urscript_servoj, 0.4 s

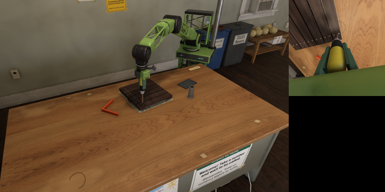R joints 2 61 42 0 78 29, 1142 -40 185, -1 0 -100, 52 86 -1, 33. Torso joints 569. Base. Camera 2145 477 876, -74 -37 -56, -44 90 -1
servoj([0.0367, 1.0637, 0.7299, -0.0015, 1.3577, 0.5055])
rq_move(175)
set_torso([0.569])
set_base([0.000, 0.000, 0.0000])

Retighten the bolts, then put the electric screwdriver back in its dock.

servoj([0.0265, 1.0847, 0.7061, -0.0002, 1.3579, 0.5156])
rq_move(254)
set_base([0.000, 0.000, -0.0007])
